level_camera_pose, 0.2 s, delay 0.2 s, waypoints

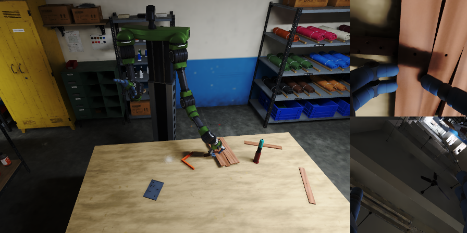R -318 567 1134, 5 -28 -96, 74 65 -16, 126, tips 0 -75 146, 12 74 147, -12 74 147. L 322 1215 1196, 11 99 4, 96 -12 26, 27, tips 0 23 127, 12 -20 130, -12 -20 130. Base. Camera 2000, -1 57 82, 100 1 0
R421642534505472404574565484126t500500500i500500500m500500500 L580804549511599504596488526027t500500500i500500500m500500500 B500500500

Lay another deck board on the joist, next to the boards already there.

L580805549512599504596488526012t500485492i500512495m500511496
